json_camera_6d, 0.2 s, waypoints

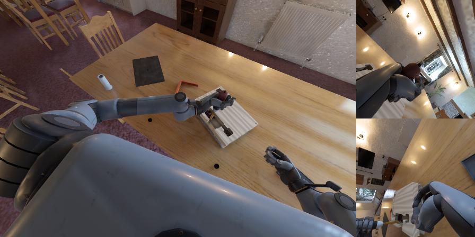R 378 137 523, -75 -59 30, 54 -29 79, 0, tips 18 39 107, 24 50 109, 6 43 72, -13 41 64. L 231 -54 502, 90 36 -23, -43 81 -40, 0, tips 38 -60 104, 24 -37 70, 6 -36 69, -12 -33 63. Base. Head 21 62. Camera 648, 0 -47 -88
{"right": {"position": [0.378, 0.137, 0.523], "rotation": [0.380, -0.754, -0.536, 0.545, -0.286, 0.788], "gripper": 0.000, "thumb": [0.018, 0.039, 0.107], "index": [0.024, 0.050, 0.109], "middle": [0.006, 0.043, 0.072], "ring": [-0.013, 0.041, 0.064]}, "left": {"position": [0.231, -0.054, 0.502], "rotation": [-0.041, -0.464, -0.885, -0.428, 0.809, -0.404], "gripper": 0.000, "thumb": [0.038, -0.060, 0.104], "index": [0.024, -0.037, 0.070], "middle": [0.006, -0.036, 0.069], "ring": [-0.012, -0.033, 0.063]}, "base": [0.000, 0.000, 0.000], "head": [0.366, 1.086]}

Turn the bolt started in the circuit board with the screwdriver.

{"right": {"position": [0.377, 0.137, 0.524], "rotation": [0.380, -0.753, -0.537, 0.542, -0.289, 0.789], "gripper": 0.000, "thumb": [0.018, 0.040, 0.107], "index": [0.024, 0.050, 0.108], "middle": [0.006, 0.043, 0.072], "ring": [-0.013, 0.041, 0.064]}, "left": {"position": [0.219, -0.042, 0.496], "rotation": [-0.037, -0.469, -0.883, -0.678, 0.661, -0.322], "gripper": 0.000, "thumb": [0.037, -0.062, 0.103], "index": [0.023, -0.045, 0.057], "middle": [0.008, -0.047, 0.061], "ring": [-0.011, -0.042, 0.052]}, "base": [0.000, 0.000, 0.001], "head": [0.366, 1.086]}
